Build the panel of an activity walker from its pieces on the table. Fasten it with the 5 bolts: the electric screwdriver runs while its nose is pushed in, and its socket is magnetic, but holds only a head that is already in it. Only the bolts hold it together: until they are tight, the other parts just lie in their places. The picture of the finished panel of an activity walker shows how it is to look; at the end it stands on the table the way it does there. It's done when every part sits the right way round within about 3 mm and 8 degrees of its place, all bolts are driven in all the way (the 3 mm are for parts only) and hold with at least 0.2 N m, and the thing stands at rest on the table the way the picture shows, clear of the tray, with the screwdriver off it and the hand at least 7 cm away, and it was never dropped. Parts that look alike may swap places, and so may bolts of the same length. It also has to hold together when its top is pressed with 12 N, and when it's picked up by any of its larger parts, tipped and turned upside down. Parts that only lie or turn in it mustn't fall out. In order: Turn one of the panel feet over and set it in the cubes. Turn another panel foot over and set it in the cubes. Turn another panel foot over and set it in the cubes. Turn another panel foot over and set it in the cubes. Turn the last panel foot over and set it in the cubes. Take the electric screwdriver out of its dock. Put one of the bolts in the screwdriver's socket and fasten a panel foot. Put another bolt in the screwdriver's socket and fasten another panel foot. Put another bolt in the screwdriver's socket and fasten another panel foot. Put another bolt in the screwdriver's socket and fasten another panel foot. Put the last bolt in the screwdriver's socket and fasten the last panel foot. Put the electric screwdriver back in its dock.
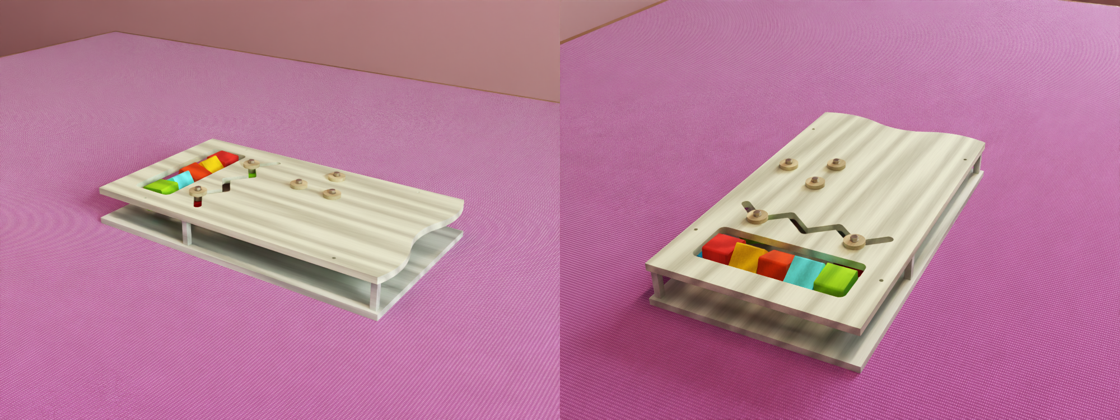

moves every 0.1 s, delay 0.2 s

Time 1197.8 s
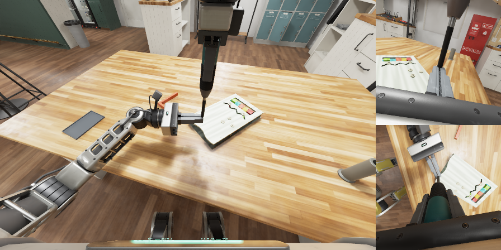C550 R511541323500600501517499598034e577502299 L511579324600501499500500400010e414589266 E500550

L499503500
L497507500
L488507500
L479505500500500501503
R504500501 L485506504500500506500
R510502504 L500509510500500512494
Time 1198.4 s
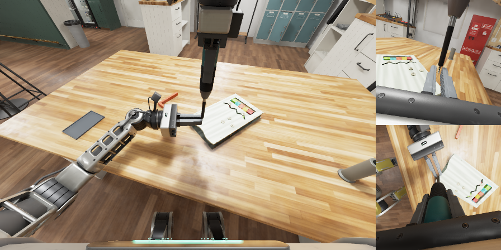C550 R511542323500600500517500599034e577503299 L509581324600500500500500400010e414590265 E500550

R520506508 L522511516500500519500
R528511510 L537512519500500523495
R533514512 L543512519500500525500
R535514513 L541514517500499525500e532475543
R536513512 L535517515500499522500
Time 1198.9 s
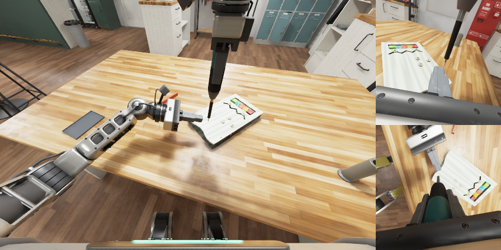C550 R518545326500600500517500598034e583506298 L514586330597525499499500400000e414582277 E500550

R536514511e523508488 L529520513500500518500
R535514511 L518523508500500511500
R532513512 L507524504
R524513510 L500519502
R515513506 L500513501
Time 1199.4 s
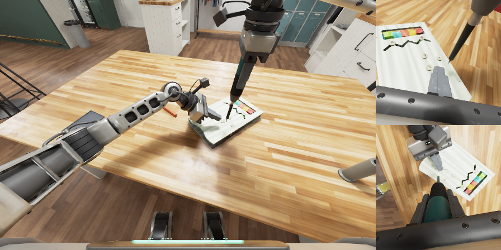C550 R539553334500600500517500598034e598512291 L531596337582557499500499400000e431573292 E500550

R508512502 L501509500
R503510501 L501508500
R501506500
L499505500500500501500
hold
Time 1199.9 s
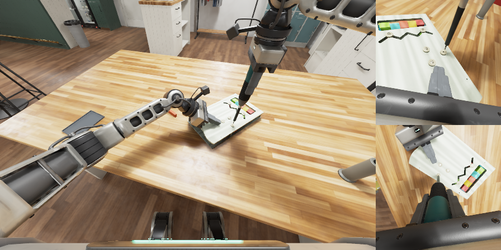C550 R545560336500600501517500598034e601515290 L532602338583556500500500400000e432575291 E500550

hold
hold
hold
hold
hold
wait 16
